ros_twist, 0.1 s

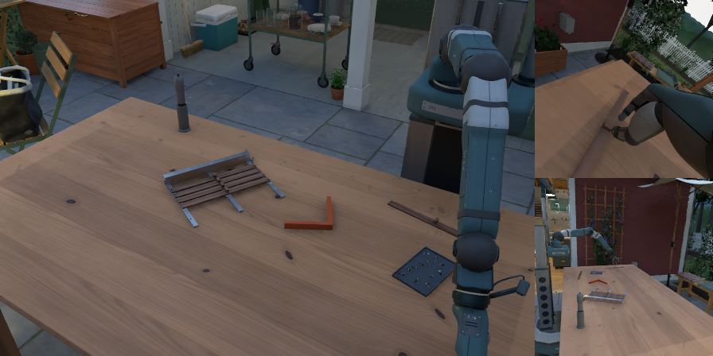R 743 260 50, -2 17 -99, 99 11 0, 5, tips 16 33 123, 16 61 124, 6 44 72. Base. Camera 1423 237 880, -71 -44 -55, -52 85 -1

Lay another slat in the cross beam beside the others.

twist: {linear: {x: -0.005, y: 0.032, z: -0.078}, angular: {x: 0.00, y: 0.01, z: 0.05}}
gripper: {position: 0.010}
thumb: {thumb_x: -0.004, thumb_y: -0.035, thumb_z: 0.012}
index: {index_x: -0.008, index_y: 0.031, index_z: 0.011}
middle: {middle_x: 0.000, middle_y: 0.000, middle_z: 0.014}
cmd_vel: {linear: {x: 0.000, y: 0.000}, angular: {z: 0.00}}
